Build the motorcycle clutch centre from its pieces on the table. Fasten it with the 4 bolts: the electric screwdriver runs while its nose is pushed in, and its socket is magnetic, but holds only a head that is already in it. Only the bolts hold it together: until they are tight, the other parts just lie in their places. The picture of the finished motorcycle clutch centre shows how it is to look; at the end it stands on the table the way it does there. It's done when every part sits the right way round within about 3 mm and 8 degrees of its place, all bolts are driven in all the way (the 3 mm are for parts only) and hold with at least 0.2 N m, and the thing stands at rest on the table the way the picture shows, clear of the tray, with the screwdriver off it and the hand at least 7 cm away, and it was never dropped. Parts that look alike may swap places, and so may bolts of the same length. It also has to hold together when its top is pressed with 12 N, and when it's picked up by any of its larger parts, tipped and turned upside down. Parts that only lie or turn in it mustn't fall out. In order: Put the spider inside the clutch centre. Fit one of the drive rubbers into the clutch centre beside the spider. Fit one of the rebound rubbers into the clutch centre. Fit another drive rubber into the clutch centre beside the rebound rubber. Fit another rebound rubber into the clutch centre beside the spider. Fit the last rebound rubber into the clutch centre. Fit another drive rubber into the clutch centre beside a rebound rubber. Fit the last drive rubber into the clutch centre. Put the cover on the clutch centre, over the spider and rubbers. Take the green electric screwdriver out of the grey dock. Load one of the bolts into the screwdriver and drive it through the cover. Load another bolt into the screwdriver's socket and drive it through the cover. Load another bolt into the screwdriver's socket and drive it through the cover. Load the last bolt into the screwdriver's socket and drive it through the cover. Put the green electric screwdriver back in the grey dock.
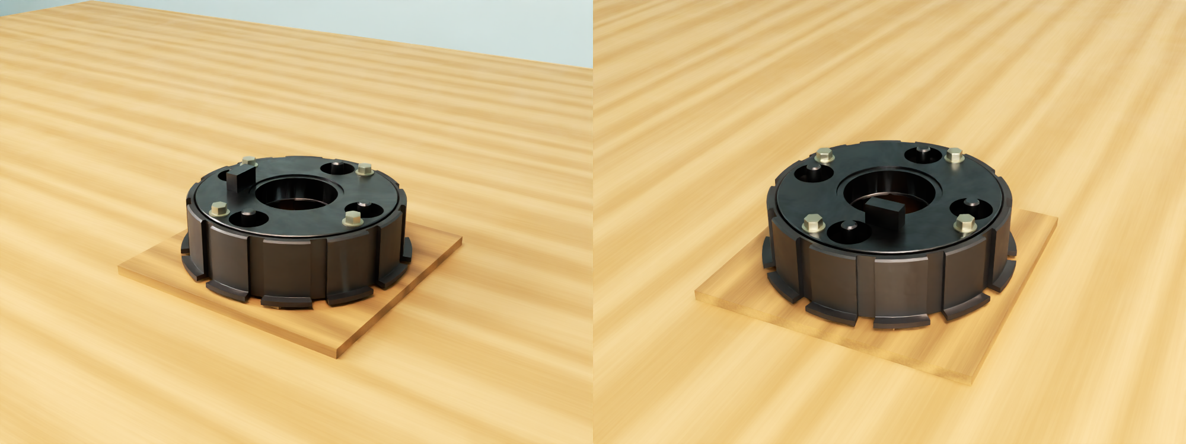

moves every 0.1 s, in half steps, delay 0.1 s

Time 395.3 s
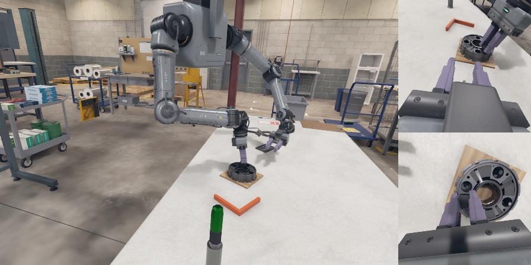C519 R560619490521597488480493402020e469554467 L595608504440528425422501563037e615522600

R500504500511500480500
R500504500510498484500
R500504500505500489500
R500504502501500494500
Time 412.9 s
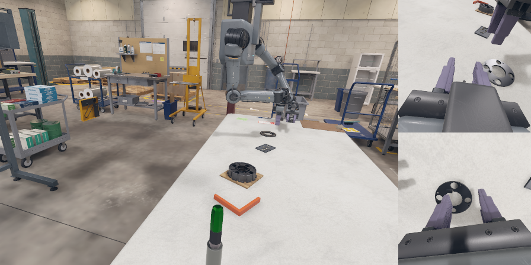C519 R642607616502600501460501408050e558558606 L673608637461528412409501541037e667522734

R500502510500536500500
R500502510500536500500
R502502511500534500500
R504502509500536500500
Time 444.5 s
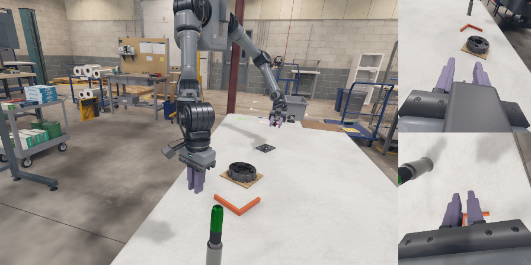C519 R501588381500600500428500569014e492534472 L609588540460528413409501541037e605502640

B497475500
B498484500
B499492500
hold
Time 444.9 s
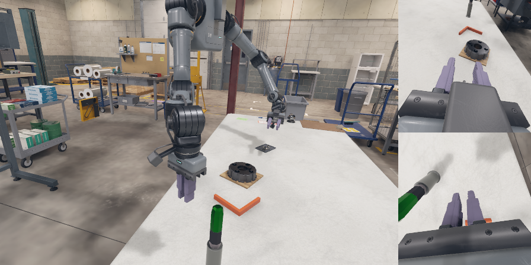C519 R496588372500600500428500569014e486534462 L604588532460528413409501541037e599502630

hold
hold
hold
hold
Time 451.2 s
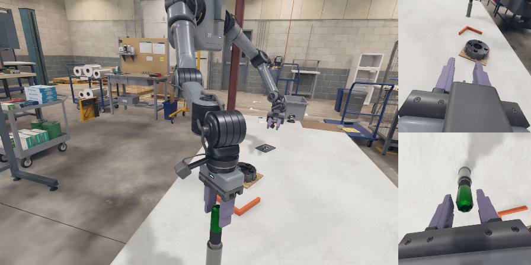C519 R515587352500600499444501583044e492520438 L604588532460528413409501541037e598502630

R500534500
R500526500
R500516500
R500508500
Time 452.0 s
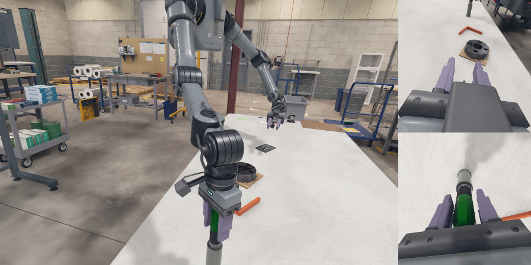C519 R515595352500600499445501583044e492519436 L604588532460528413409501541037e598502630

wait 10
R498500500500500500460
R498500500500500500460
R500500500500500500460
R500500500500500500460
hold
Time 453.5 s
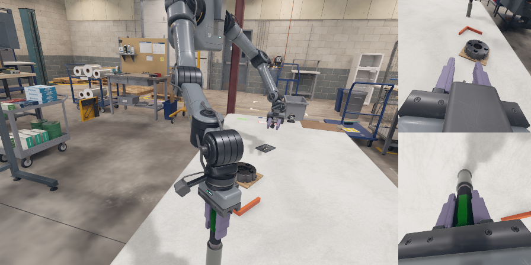C519 R515595352500600499445501583028e492519436 L604588532460528413409501541037e598502630

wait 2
R502496500
R502490500
R500480500
R500468500
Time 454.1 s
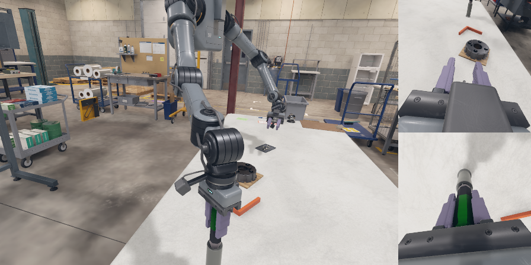C519 R515594352500600499445501583028e492520437 L604588532460528413409501541037e598502630

R500456498
R500448498
R499440498
R499434498
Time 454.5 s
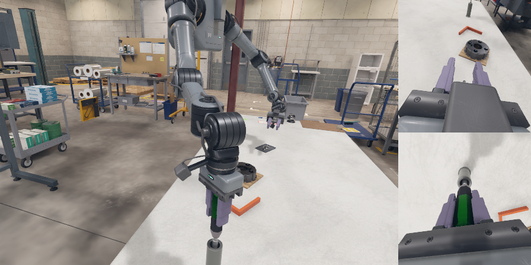C519 R515583352500600499445501583028e492521439 L604588532460528413409501541037e598502630

R501428496
R501426496
R499428496
R500436498
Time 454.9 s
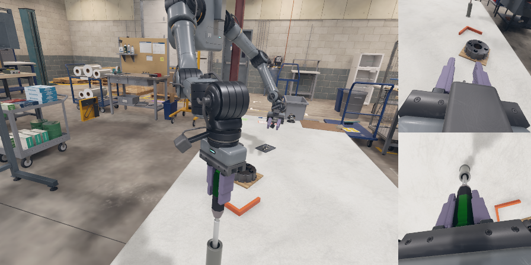C519 R515569351500600499445501583028e494521439 L604588532460528413409501541037e598502630

R502448500
R504462501
R502476500
R500486500
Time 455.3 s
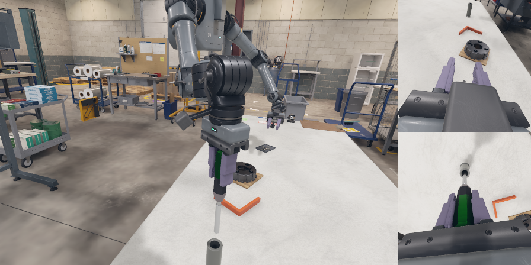C519 R515558352500600499445501583028e496520438 L604588532460528413409501541037e598502630

hold
hold
hold
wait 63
L500502502502500499500
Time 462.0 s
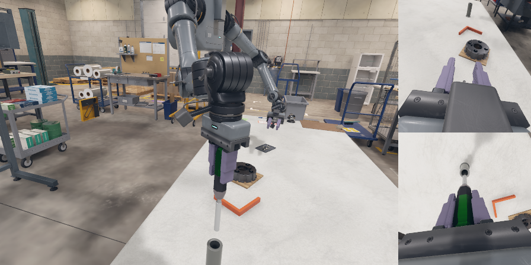C519 R515558352500600499445501583028e496520438 L604588532460528413409501541037e598502630

L501506504505500495507
L502510511511502490500
L501514515516504485500
L500520518521504482500
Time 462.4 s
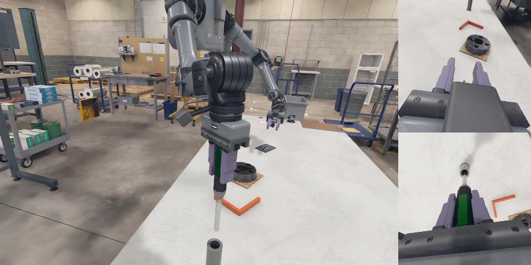C519 R515558352500600499445501583028e496520438 L604590534462538416410504543037e600498631

L500524525525504479500
L502524527526506477500
L504524528528506476500
L504524528528508476500
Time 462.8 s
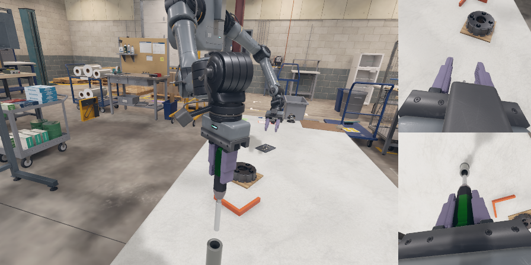C519 R515558352500600499445501583028e496520438 L604596540467559427413510547044e603492633

L502524527528508478500
L502524527528508478500
L501524529530508478500
L503524532529510480500e516480483
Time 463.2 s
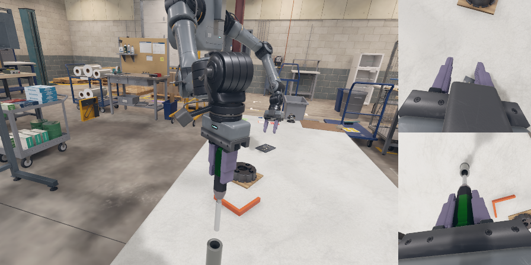C519 R515558352500600499445501583028e496520438 L605600546474576441417513554044e605488633

L503522530529510480500
L503522530529510480500
L503522532529510480500
L503522530531510483500
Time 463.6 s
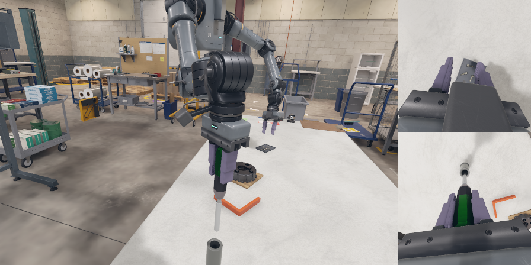C519 R515558352500600499445501583028e496520438 L606606554484592464424512564044e609485628

L504522528531510483500
L504520528531512483500
L501520531530512485500
L504520526526510486500e509504455
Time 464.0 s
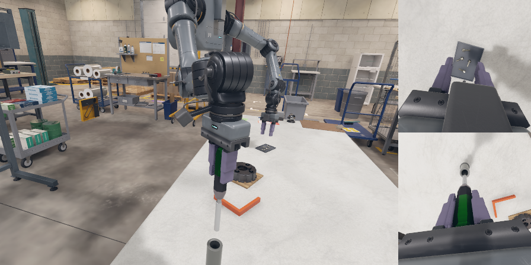C519 R515558352500600499445501583028e496520438 L606610560493598484431507572044e611485622

L505524522521508489500
L503530515516504494500
L498534510511502496500
L497528503505502497500
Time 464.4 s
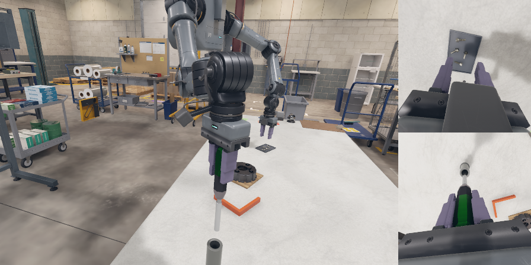C519 R515558352500600499445501583028e496520438 L607616564499600499435501576044e611487613

L500524502
L502518499e491520504
L500510498
L500504500
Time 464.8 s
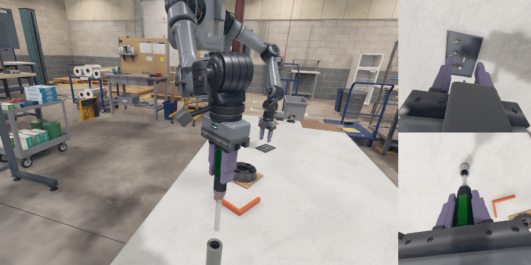C519 R515558352500600499445501583028e496520438 L607621564500600500435500576044e610492611

hold
hold
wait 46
L500500500500498500500
L502502500500496500500
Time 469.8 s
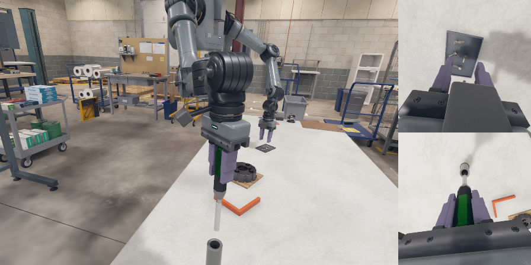C519 R515558352500600499445501583028e496520438 L607621564500600500435500576044e609492611

L502502500500490500466
L504502501500482500500
L506502501500476500500
L508502500500470500500
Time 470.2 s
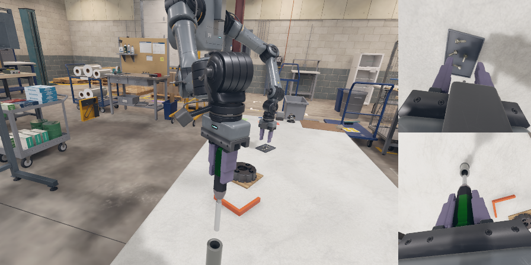C519 R515558352500600499445501583028e496520438 L608621565501600500429500571044e609493612

L510502500500466500500
L510504500500466500500
L508504500500464500500
L508504500500464500500
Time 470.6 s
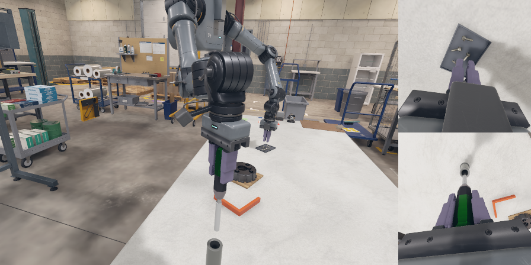C519 R515558352500600499445501583028e496520438 L610622565500600500413500548009e607496614

L510504500500464500500
L510504500500464500500
L508504500500464500500
L510504500500464500500
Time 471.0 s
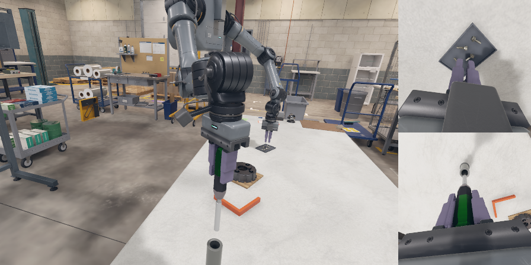C519 R515558352500600499445501583028e496520438 L611623565500600500403500526009e606497615

L511504498500464500500
L508504500500464500500
L508504500500464500500
L508504500500464500500e496504501
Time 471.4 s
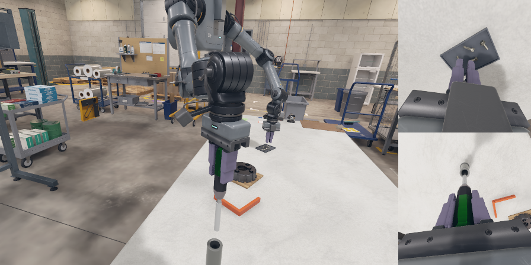C519 R515558352500600499445501583028e496520438 L613624565500600500400500498009e604500616

L508504500500464498500
L508504500500466498500
R500498500 L506506499500466500500
L508506500500466500500
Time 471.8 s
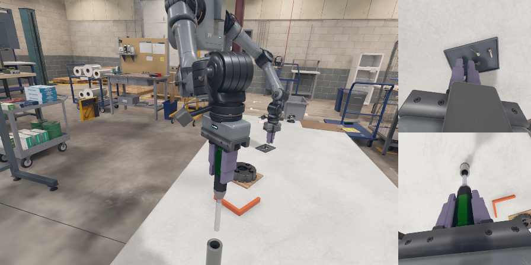C519 R515558352500600499445501583028e496520438 L615625565501600501405501468009e602502617

L510508500500470500500
L508510502500478500500
L504512501500484500500
L502514499498490500500
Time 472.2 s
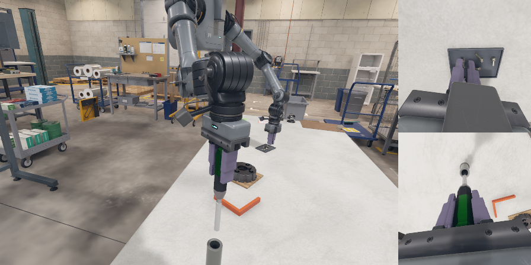C519 R515558352500600499445501583028e496520438 L617627566500600501414501449009e601504616

L502516499
L500516500500498500500
L499516498
L499514498
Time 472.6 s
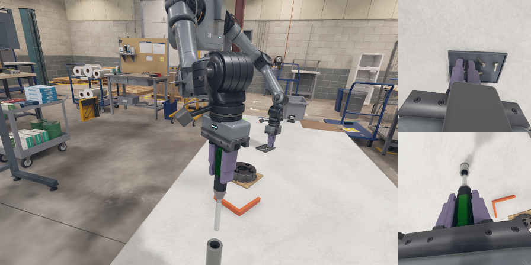C519 R515558352500600499445501583028e496520438 L617630566500600500416501446009e600506614

L500514500
L501512502
L500508500
L500506498
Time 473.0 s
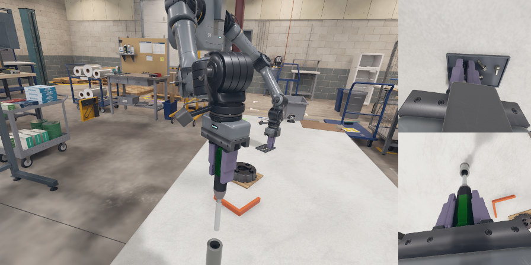C519 R515558352500600499445501583028e496520438 L617633566500600501416501446009e599508613

hold
L500502500
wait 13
L500498500500500500491
hold
hold
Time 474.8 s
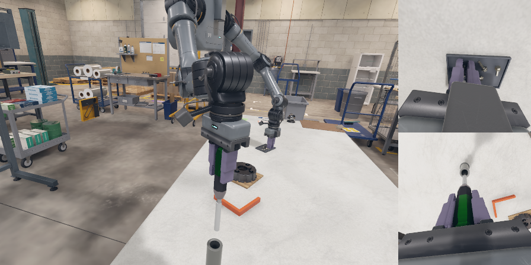C519 R515558352500600499445501583028e496520438 L617633566500600501416501446009e599508613

hold
L500500498
hold
hold
L500496500
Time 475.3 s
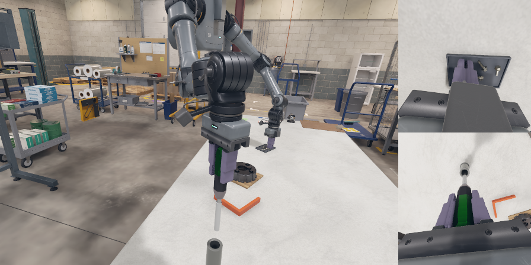C519 R515558352500600499445501583028e496520438 L617633566500600501416501446004e599508613

L500492500
L500484500
L500474500e512482511
L502464500
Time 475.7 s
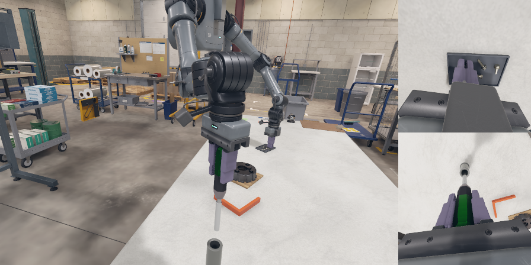C519 R515558352500600499445501583028e496520438 L617631566500600500416501446004e599507614

L502458499
L500458498
L500462498
L500472500
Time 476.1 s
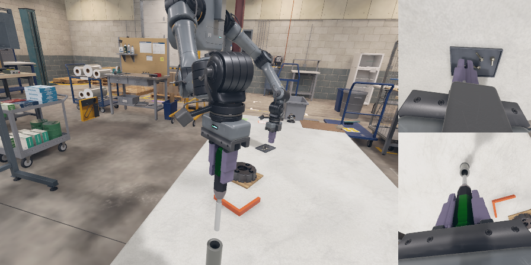C519 R515558352500600499445501583028e496520438 L617621565501600500416501446004e602501620

L498482500
L498490500
hold
hold
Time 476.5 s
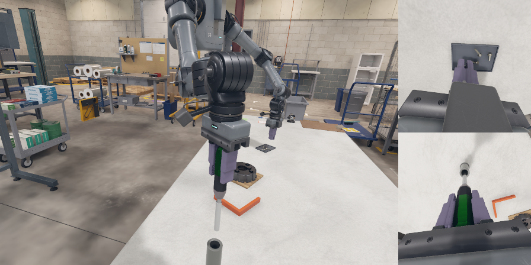C519 R515558352500600499445501583028e496520438 L617618566500600501416501446004e603500621

hold
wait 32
R500496498498500500500 L501500494
R499492494496498501500 L501500486500496502500
R499486487491496504500 L500500473497490503500
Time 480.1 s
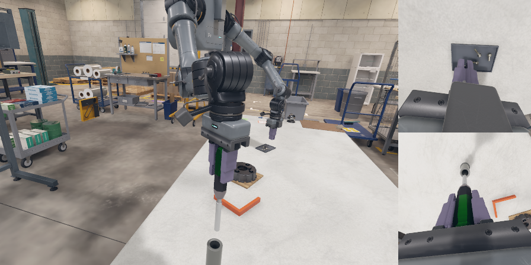C519 R515558351500600498445502583028e496520438 L617618565500600500416500446004e603500620

R501476480485494505500 L500502459496486507500
R502470474480492506500 L500504440495482511500
R504462466475488509500 L501504426497476512500
R504456464471486510500 L499502419497472514500e499516428
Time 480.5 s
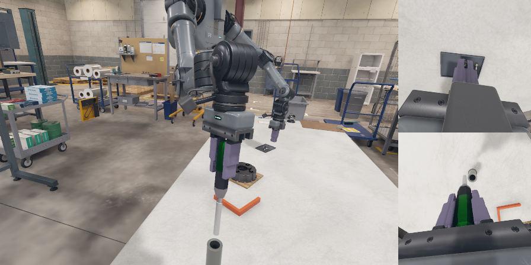C519 R516552346495598483439511578028e492520438 L617618552493600497425493434004e602504610

R506456465471486511500 L495500419496470516500
R513458470471484510500 L491500424496468516500
R520458476471482510500 L486502429496468516500
R525462481473480508500 L478504437498470516500
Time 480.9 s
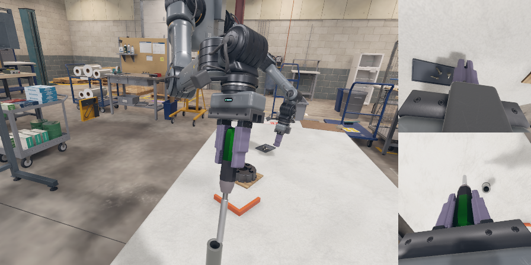C519 R518543340491592463430521568028e487520437 L615619537484598492442484420004e601506598

R530464485473478508500 L471506448500470518500
R537466490473476508500 L467504455500470518500
R539472499475474509500 L464502461500472518500
R542480506478474507500 L463500466500472518500
